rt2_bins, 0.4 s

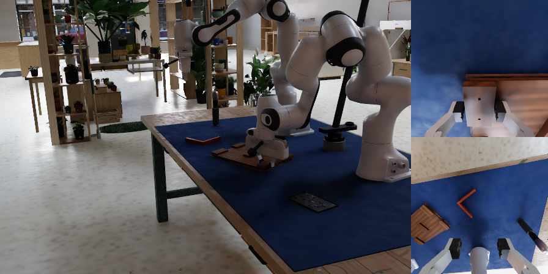R 591 -454 330, 0 0 -100, -17 -99 0, 50. L 416 125 29, 1 -3 -100, 43 -90 3, 42. Camera 1181 1678 610, -30 -92 -26, -95 32 -3

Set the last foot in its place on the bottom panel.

0 128 128 128 128 128 128 95 128 128 128 129 128 128 159
